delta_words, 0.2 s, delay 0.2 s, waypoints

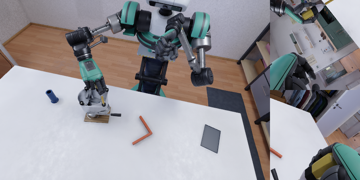R -127 514 388, 6 99 -14, 52 -15 -84, 26, tips 15 23 124, 24 65 126, 7 64 125, -10 44 56, -22 42 51. L 165 393 451, 29 19 -94, 96 -3 29, 2, tips 17 -35 107, 18 -59 108, 7 -44 74, -10 -40 66, -21 -39 60. Base. Camera 851, 4 80 60, 100 -5 0

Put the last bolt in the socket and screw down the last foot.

R right 1 down 3 away 1 tipnear 1 close 15t503528491i498484495m500489496r500500500l500500500 L away 1 tipaway 0 close 1t500500500i500501500m500500500r500500500l500500500 B500500500
